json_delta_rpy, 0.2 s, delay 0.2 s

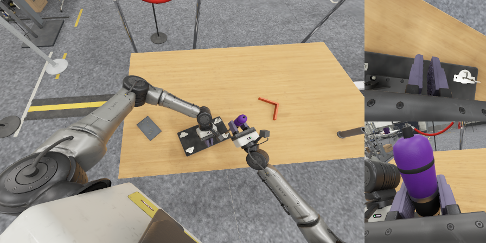R 510 -61 993, 56 83 1, 83 -56 0, 36. L 404 -13 845, -35 -53 -77, -83 55 0, 11. Base. Head 34 68. Camera 207 31 1515, 30 20 -93, 56 -83 0

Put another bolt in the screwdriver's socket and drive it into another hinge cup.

{"right": {"grip": 0.00}, "left": {"position": {"x": -4.4, "y": 28.3, "z": 9.8}, "rotation": {"roll": 2.0, "pitch": -3.7, "yaw": -1.9}, "grip": 0.11}}
